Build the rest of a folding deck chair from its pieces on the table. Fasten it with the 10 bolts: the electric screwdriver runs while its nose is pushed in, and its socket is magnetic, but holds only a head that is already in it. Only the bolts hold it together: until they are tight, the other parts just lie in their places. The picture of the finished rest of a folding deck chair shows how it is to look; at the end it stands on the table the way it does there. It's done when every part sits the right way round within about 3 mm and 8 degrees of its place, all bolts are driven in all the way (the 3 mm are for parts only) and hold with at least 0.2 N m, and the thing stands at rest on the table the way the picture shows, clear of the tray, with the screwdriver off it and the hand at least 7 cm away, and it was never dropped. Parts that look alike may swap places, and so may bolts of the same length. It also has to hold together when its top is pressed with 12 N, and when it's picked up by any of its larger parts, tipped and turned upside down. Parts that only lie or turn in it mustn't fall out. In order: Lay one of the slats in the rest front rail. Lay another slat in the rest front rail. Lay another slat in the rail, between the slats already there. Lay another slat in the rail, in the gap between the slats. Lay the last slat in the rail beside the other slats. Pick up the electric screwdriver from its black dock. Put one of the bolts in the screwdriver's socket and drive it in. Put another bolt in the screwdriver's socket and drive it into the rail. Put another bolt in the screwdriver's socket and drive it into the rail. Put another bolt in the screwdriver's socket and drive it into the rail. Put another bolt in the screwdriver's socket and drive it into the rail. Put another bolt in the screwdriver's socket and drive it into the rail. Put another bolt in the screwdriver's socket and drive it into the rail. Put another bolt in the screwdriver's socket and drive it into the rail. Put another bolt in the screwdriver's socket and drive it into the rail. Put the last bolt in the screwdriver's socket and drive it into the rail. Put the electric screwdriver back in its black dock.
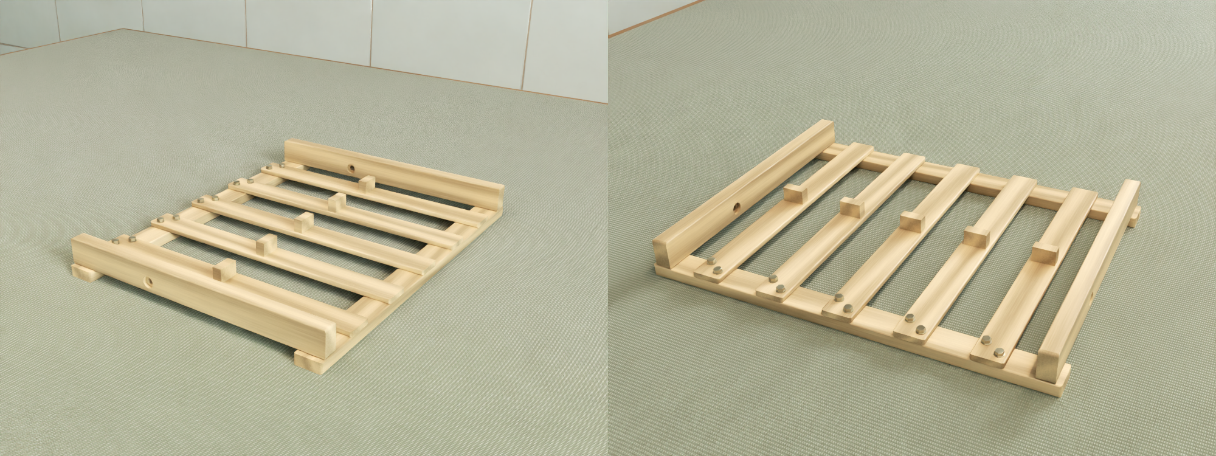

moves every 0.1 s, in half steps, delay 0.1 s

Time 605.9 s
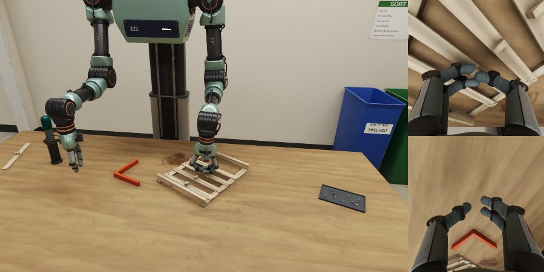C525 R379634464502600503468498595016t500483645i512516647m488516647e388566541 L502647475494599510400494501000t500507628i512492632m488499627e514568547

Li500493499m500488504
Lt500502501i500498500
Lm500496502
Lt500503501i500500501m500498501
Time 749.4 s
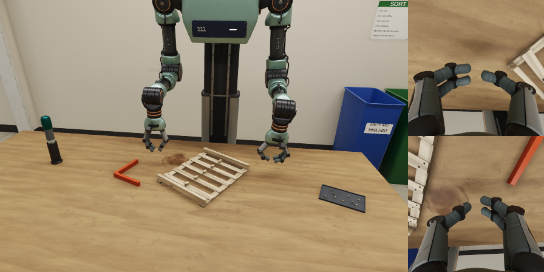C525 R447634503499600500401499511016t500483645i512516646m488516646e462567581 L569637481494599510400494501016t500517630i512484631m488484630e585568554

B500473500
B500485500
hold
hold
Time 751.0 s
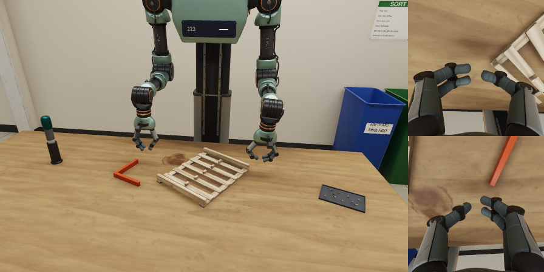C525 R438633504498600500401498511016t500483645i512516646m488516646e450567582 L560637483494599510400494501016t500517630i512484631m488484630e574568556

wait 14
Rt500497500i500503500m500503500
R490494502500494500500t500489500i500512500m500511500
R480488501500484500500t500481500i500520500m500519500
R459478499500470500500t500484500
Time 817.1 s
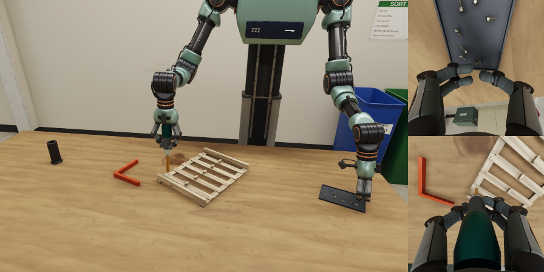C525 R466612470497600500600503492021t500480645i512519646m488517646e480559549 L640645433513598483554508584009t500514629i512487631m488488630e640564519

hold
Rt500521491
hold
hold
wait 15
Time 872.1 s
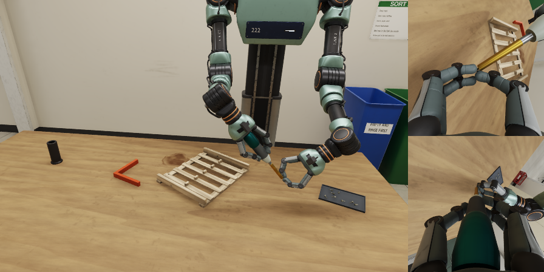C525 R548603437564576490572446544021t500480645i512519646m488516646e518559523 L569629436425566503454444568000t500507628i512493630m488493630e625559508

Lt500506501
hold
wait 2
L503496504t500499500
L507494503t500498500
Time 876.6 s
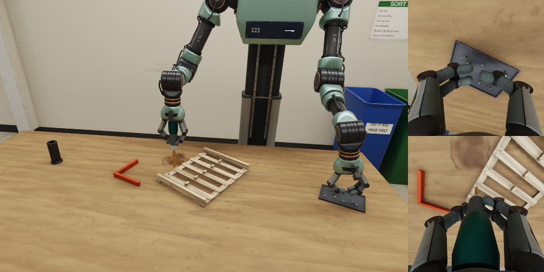C525 R471613478498600499600502493021t500480645i512519646m488517646e480560559 L626641433518598498403518517009t500514630i512487631m488488631e627561512

hold
hold
hold
hold
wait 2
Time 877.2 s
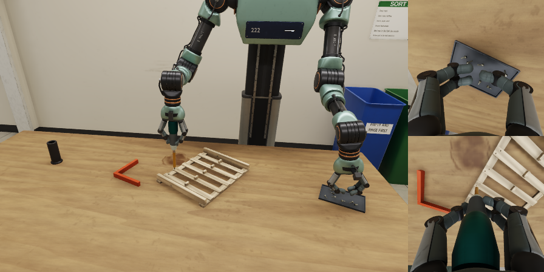C525 R471613478498600499600502493021t500480645i512519646m488517646e480560559 L626641433518598498403518517009t500514630i512487631m488488631e627561512

hold
hold
hold
hold
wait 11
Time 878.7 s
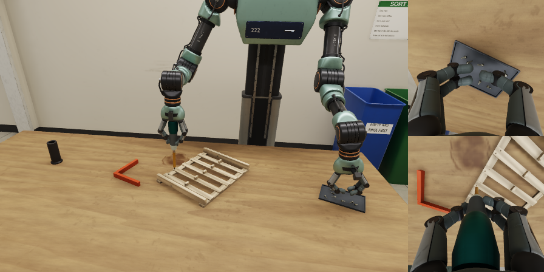C525 R471613478498600499600502493021t500480645i512519646m488517646e480560559 L626641433518598498403518517009t500514630i512487631m488488631e627561512

hold
hold
hold
hold
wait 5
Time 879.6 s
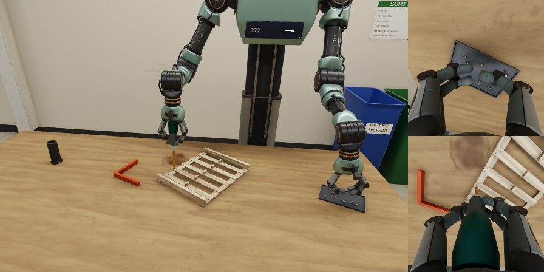C525 R471613478498600499600502493021t500480645i512519646m488517646e480560559 L626641433518598498403518517009t500514630i512487631m488488631e627561512

hold
hold
hold
hold
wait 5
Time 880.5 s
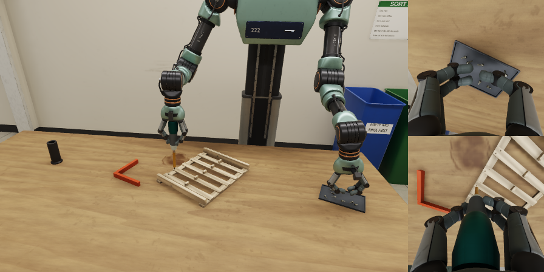C525 R471613478498600499600502493021t500480645i512519646m488517646e480560559 L626641433518598498403518517009t500514630i512487631m488488631e627561512

hold
hold
hold
hold
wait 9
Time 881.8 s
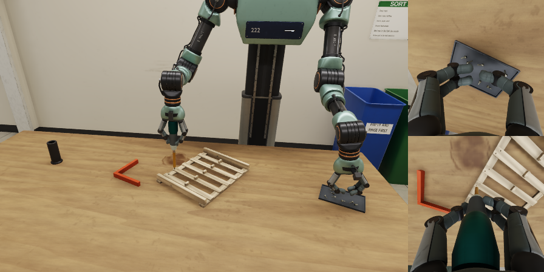C525 R471613478498600499600502493021t500480645i512519646m488517646e480560559 L626641433518598498403518517009t500514630i512487631m488488631e627561512

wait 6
Rt500522491
hold
hold
hold
hold
hold
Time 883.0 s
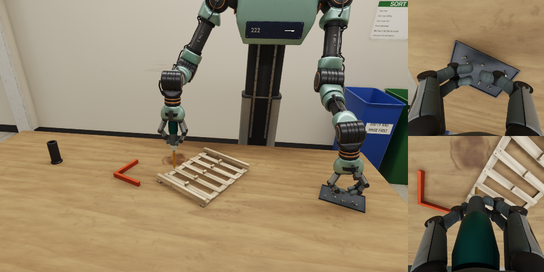C525 R471613478498600499600502493021t500480645i512519646m488517646e480560559 L626641433518598498403518517009t500514630i512487631m488488631e627561512

hold
hold
hold
hold
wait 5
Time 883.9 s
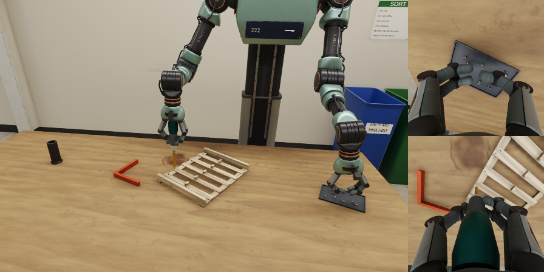C525 R471613478498600499600502493021t500480645i512519646m488517646e480560559 L626641433518598498403518517009t500514630i512487631m488488631e627561512

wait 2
R501496504 L502500502500496500500
R501498506 L502504502500490500500
R501500508 L502508502500480500500
R501500508 L500514502500468500500
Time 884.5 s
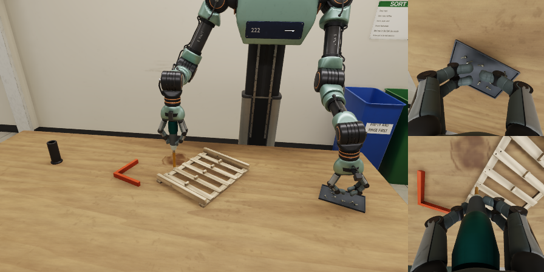C525 R471613479498600499600502493021t500480645i512519646m488517646e480560559 L627641433518598499403518514009t500514630i512487631m488488631e627561511

R501500506 L500516502500464500500
R501500504 L500518502500464500500
R501500504 L503520504500470500500
L502518502498482500500
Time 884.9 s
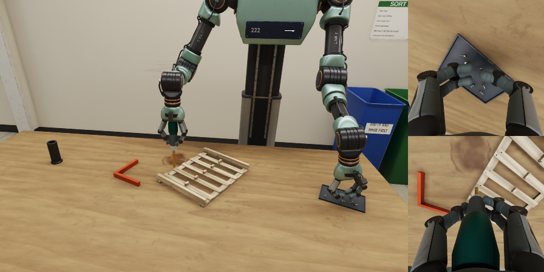C525 R471614480498600499600502493021t500480645i512519646m488517646e479560560 L626645434518598504403519488009t500514630i512487631m488488631e626558506

L503516504
L505510503
L507504505
R502496500 L509500507
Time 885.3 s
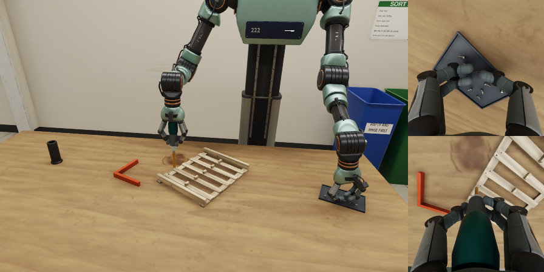C525 R471614480498600499600502493021t500480645i512519646m488517646e479560560 L627648434518598504403519482009t500514630i512487631m488488631e626557504

L512498510
R504496501 L514498510
L513498508
R503496506 L513498508
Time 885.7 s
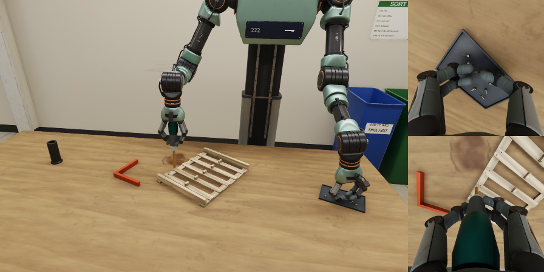C525 R471614480498600499600502493021t500480645i512519646m488516646e480560560 L629648435518598504403518483009t500514630i512487631m488488631e627558506

L514498510
R498496502 L512498510
L512498510
R500498502 L513498508
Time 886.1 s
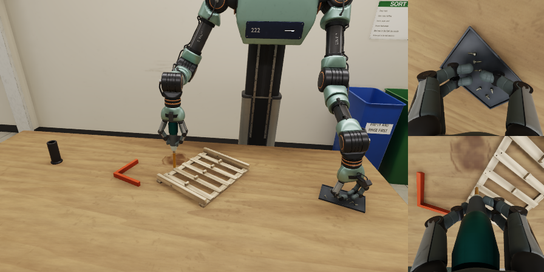C525 R471614480497600499600502493021t500480645i512519646m488517646e480560560 L631648437518598504403518482009t500514630i512487631m488488631e629559508

R502500502 L513500508
L513498508
R502496502 L513498508
L509496507
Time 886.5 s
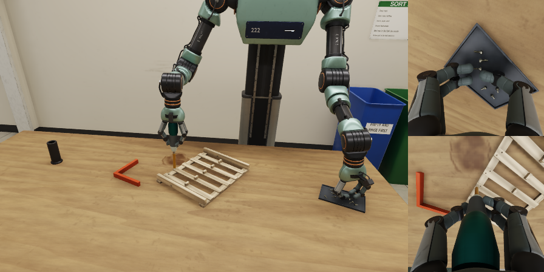C525 R471615480498600499600502493021t500480645i512519646m488517646e480560560 L634648438518598504403518483009t500514630i512487631m488488631e630560510

L505492505
L498482502
L496476499
L491476495
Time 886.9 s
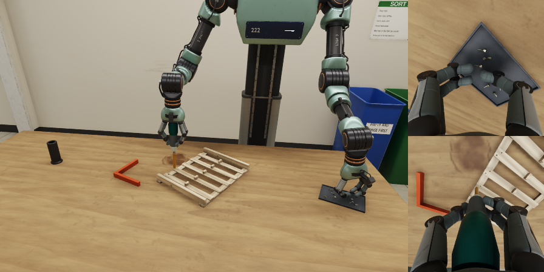C525 R471615480497600499600502493021t500480645i512519646m488517646e480560560 L634646438518598504403518482009t500514630i512487631m488488631e631561511

L493482497
L496488499
hold
hold
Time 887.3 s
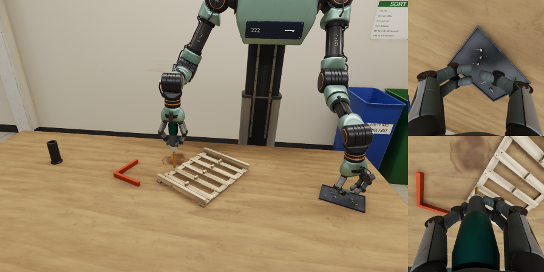C525 R471615480498600499600502493021t500480645i512519646m488517646e480560560 L633643438518598504403518483009t500514630i512487631m488488631e630561512

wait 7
R502502502t500517494i500486495m500490497
R502512502t500513495i500489496m500493497
R502522502t500510497i500491497m500495498
R501524504t500508498i500492498m500496499
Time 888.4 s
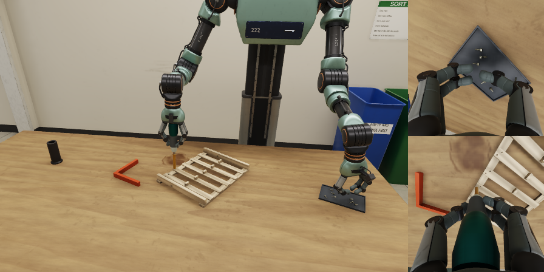C525 R471616480497600499600502493021t500480645i512520646m488517646e480560560 L633643438518598504403518483009t500514630i512487631m488488631e630561512

R501520504t500506498i500493498m500497499
Rt500505499i500494499m500498500
Rt500506498i500496499m500499500
Rt500505499i500497500
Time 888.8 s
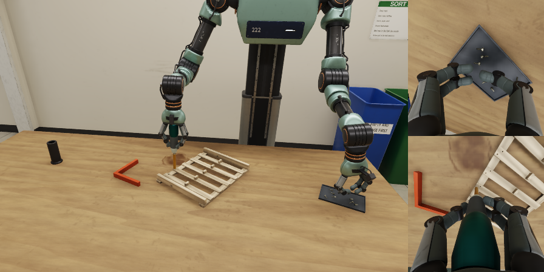C525 R471617480497600498600503493022t500479645i512520646m488517645e481561560 L633643438518598504403518483009t500514630i512487631m488488631e630561511

hold
Rt500504499i500497500
R501516506t500509497i500493498m500496499
R501512506t500517494i500487496m500490497
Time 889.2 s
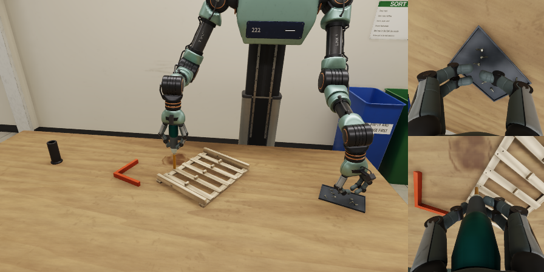C525 R471617479497600499600503493023t500479646i512520646m488518646e481561559 L633643438518598504403518483009t500514630i512487631m488488631e630561511

Rt500524489i500482493m500484494
hold
Ri500482494
hold
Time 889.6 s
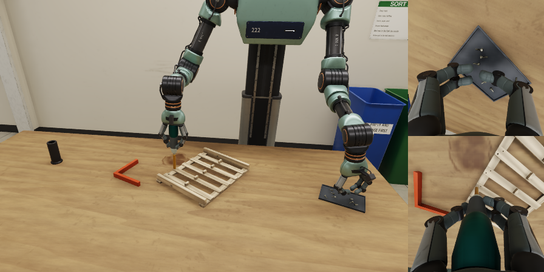C525 R471617479497600499600503493021t500480645i512520646m488516645e481561559 L633643438518598504403518483009t500514630i512487631m488488631e630561511

R501510504t500523490
hold
R501508504
hold
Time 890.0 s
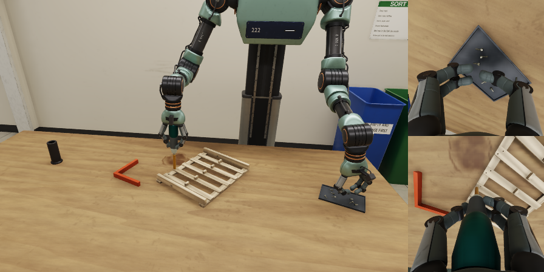C525 R471617479497600499600503493021t500480645i512520646m488516645e481561559 L633643438518598504403518483009t500514630i512487631m488488631e630561511

hold
R501510506
hold
hold
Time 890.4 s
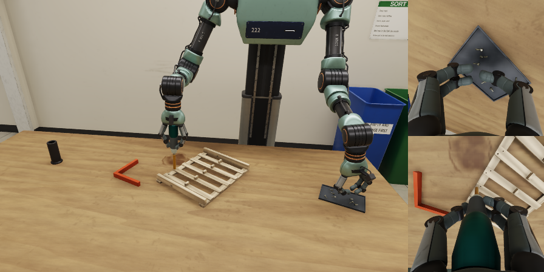C525 R471618479497600499600503493021t500480645i512520646m488516645e481561560 L633643438518598504403518483009t500514630i512487631m488488631e630561511

hold
hold
hold
hold
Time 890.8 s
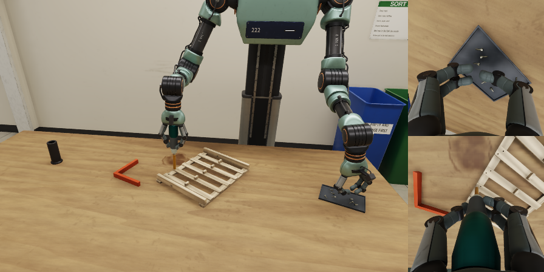C525 R471618480497600499600503493021t500480645i512520646m488516645e481561560 L633643438518598504403518483009t500514630i512487631m488488631e630561511

hold
hold
hold
R501510504
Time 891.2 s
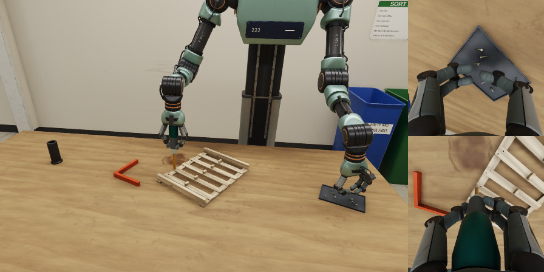C525 R471618480497600499600503493021t500480645i512520646m488516645e481561560 L633643438518598504403518483009t500514630i512487631m488488631e630561511

hold
hold
hold
hold
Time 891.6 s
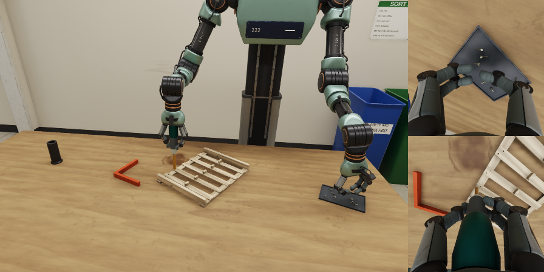C525 R471618480497600499600503493021t500480645i512520646m488516645e481561560 L633643438518598504403518483009t500514630i512487631m488488631e630561511

hold
hold
hold
hold
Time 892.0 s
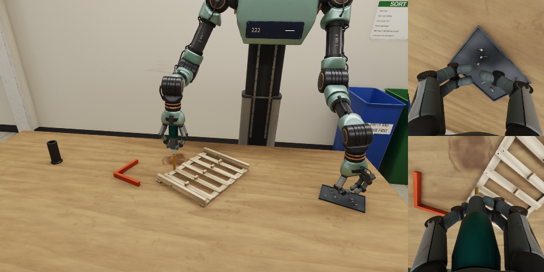C525 R471618480497600499600503493021t500480645i512520646m488516645e481561560 L633643438518598504403518483009t500514630i512487631m488488631e630561511

hold
hold
R501510504
hold
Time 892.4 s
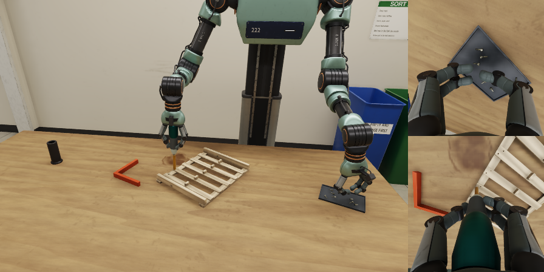C525 R471618480497600499600503493021t500480645i512520646m488517646e481561560 L633643438518598504403518483009t500514630i512487631m488488631e630561511

hold
hold
hold
hold
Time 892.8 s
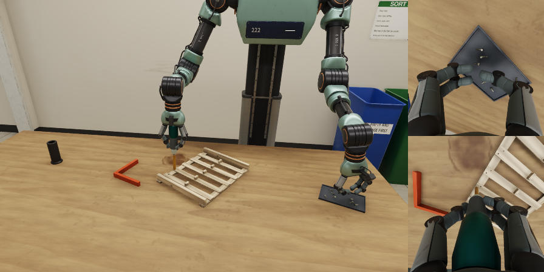C525 R471618479497600499600503493021t500480645i512520646m488516645e481561559 L633643438518598504403518483009t500514630i512487631m488488631e630561511

hold
hold
hold
hold
